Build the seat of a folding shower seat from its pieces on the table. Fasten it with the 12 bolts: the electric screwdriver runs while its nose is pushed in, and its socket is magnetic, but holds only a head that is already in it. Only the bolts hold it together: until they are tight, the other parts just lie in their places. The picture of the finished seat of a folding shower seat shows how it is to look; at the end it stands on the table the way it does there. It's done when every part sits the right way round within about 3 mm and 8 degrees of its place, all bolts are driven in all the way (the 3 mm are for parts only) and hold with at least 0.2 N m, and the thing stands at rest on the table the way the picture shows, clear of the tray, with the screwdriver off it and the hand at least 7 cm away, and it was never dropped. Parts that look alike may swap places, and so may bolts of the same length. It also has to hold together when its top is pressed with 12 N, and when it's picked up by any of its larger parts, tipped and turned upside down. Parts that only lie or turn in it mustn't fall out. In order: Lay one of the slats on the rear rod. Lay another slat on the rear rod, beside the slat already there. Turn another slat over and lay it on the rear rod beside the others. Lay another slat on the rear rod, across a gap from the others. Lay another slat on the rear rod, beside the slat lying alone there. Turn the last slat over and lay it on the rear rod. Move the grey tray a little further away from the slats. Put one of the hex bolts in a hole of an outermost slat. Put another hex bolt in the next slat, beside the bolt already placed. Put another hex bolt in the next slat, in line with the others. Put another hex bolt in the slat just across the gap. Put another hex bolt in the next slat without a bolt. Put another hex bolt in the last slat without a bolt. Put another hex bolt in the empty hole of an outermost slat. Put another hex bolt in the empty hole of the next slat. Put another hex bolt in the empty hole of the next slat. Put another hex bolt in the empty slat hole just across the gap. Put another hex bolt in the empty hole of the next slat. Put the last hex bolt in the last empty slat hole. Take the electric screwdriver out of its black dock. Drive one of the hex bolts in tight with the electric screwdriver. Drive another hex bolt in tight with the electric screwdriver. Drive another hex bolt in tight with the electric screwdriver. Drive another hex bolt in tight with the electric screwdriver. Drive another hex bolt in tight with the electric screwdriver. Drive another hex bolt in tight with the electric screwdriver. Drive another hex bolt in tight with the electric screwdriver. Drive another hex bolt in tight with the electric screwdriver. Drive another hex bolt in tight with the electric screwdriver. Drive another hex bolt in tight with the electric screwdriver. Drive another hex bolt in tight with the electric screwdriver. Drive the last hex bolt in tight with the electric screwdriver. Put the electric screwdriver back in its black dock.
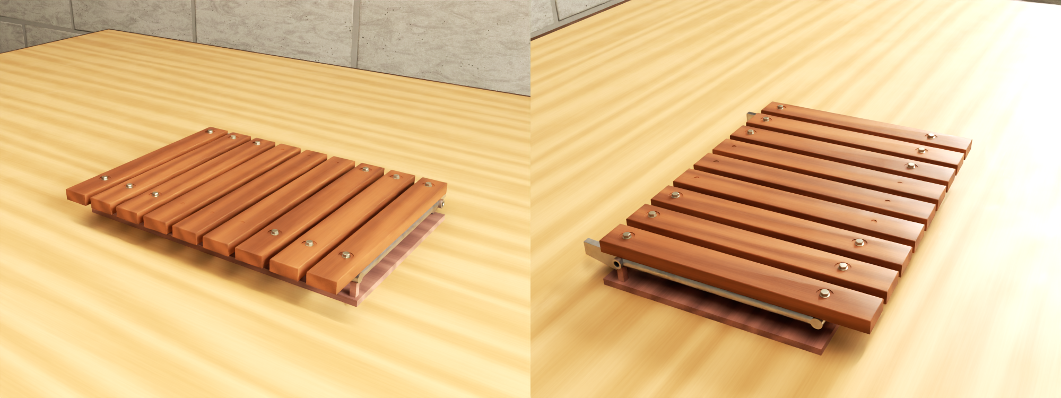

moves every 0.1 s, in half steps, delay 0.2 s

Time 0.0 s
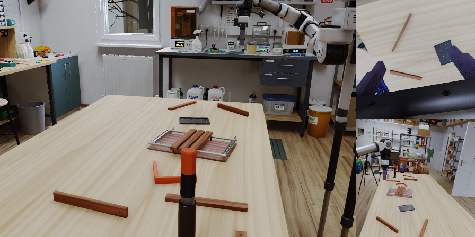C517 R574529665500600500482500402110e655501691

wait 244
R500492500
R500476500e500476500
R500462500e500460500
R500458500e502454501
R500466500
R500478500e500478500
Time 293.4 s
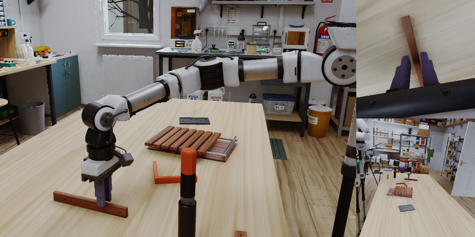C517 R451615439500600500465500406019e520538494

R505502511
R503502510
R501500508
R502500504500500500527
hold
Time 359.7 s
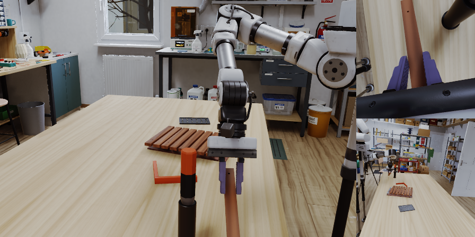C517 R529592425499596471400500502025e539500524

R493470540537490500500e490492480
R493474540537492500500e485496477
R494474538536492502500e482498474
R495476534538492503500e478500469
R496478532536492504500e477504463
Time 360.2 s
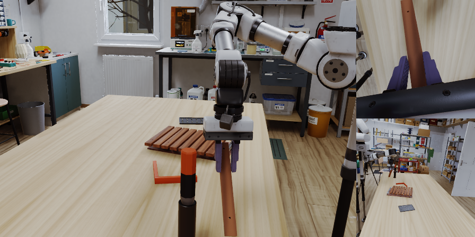C517 R527585434500600500400501494025e537498519

R499480529536492504500e476506462
R502482528536492504500e475508459
R502484528536492504500e476508458
R502486528536492504500
R506490526535492506500
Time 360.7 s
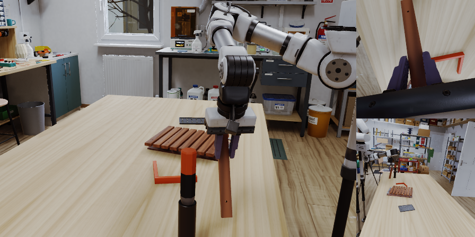C517 R527579443495593537401500486025e531499510

R508494526535492506500
R507496525532492506500
R506502519525494506500
R503508512518494503500
R502510507510496503500
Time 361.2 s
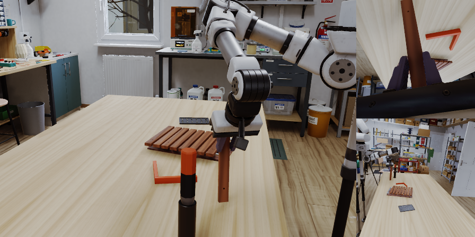C517 R529579449488580559402500479025e527495496

R502510501504500501500
hold
hold
hold
hold
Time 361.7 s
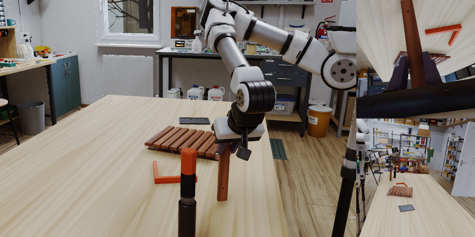C517 R529580450486577563402500478025e526496493

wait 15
R500502500
R499506502
R499508502
R502510501
R500508500
R500506500
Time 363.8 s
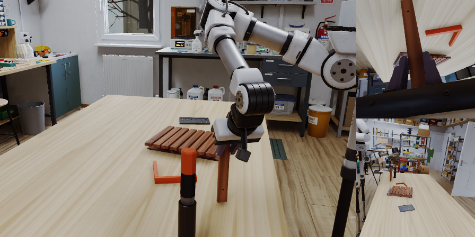C517 R529582450486577563402500478025e525497493

R501504498
R501504498
hold
R500504500
hold
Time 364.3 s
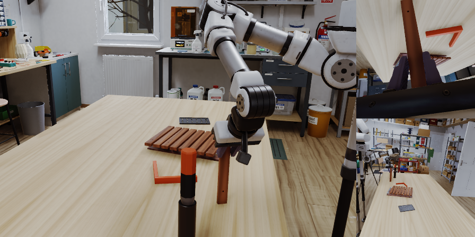C517 R529583450486576563402500478025e525497493

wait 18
R502504501498500499517
hold
hold
R500504500
hold
hold
hold
hold
hold
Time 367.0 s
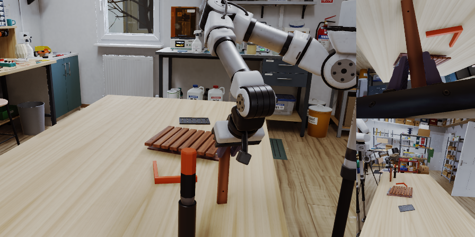C517 R530583450486577563402500478040e525498493

hold
R500500500497500500500
R500500500494500498500
R500498500485500497500
R500498500476500495500
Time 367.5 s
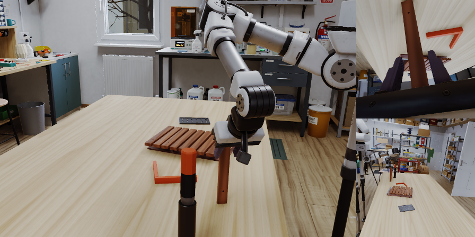C517 R530583450487579560402501478042e525498494

R500498500470500493500
R500498500466500492500
R500496500464500491500
R500496500464500491500
R500496500464500491500
